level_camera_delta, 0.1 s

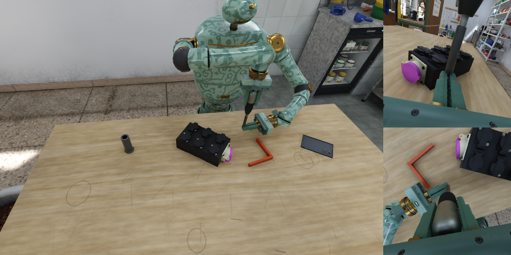R 259 532 666, 0 100 -7, -100 0 5, 34. L 267 694 669, -97 9 -21, -21 0 98, 3. Base. Camera 797, 0 72 69, 100 -1 0

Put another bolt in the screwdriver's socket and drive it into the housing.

R500503501500500500490 L500499500500500501501
